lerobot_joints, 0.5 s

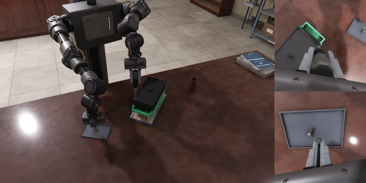R joints 87 8 -127 22 -71 33 143, 691 -307 45, 0 0 -100, 53 85 0, 4. L joints 112 -13 -117 48 -67 29 -50, 664 -40 258, 22 -12 -97, -45 -89 1, 29. Torso joints 681. Base. Camera 1420 -508 922, -65 41 -64, 54 84 0
{"right_j1.pos": 86.9, "right_j2.pos": 7.6, "right_j3.pos": -127.1, "right_j4.pos": 22.1, "right_j5.pos": -70.7, "right_j6.pos": 32.9, "right_j7.pos": 143.0, "right_grip.pos": 3, "left_j1.pos": 112.0, "left_j2.pos": -13.0, "left_j3.pos": -116.6, "left_j4.pos": 47.8, "left_j5.pos": -67.5, "left_j6.pos": 28.6, "left_j7.pos": -50.4, "left_grip.pos": 27, "t1.pos": 681.2, "forward.pos": 0.0, "left.pos": 0.0, "turn_left.pos": 0.0}

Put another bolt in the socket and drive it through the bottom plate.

{"right_j1.pos": 87.3, "right_j2.pos": 8.0, "right_j3.pos": -126.2, "right_j4.pos": 22.8, "right_j5.pos": -71.4, "right_j6.pos": 32.1, "right_j7.pos": 142.8, "right_grip.pos": 0, "left_j1.pos": 112.2, "left_j2.pos": -13.0, "left_j3.pos": -116.6, "left_j4.pos": 47.8, "left_j5.pos": -67.6, "left_j6.pos": 28.7, "left_j7.pos": -50.4, "left_grip.pos": 0, "t1.pos": 680.6, "forward.pos": 0.0, "left.pos": 0.0, "turn_left.pos": 0.0}
